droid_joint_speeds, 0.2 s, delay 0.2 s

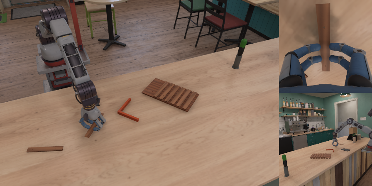R joints -9 53 78 0 49 -40, 963 104 30, 0 0 -100, 66 75 0, 19, tips 18 -18 130, 18 17 130, -18 17 130, -18 -18 130. Torso joints 355. Base. Camera 1758 40 928, -70 28 -66, 38 93 0

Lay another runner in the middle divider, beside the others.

[-0.30, -0.12, 0.11, -0.01, 0.00, -0.82, 0.97, 0.000, 0.000, 0.000, 0.000, 0.000, 0.000, 0.000, 0.000, 0.000, 0.000, 0.000, 0.000, 0.000, 0.000, 0.000, 0.00]
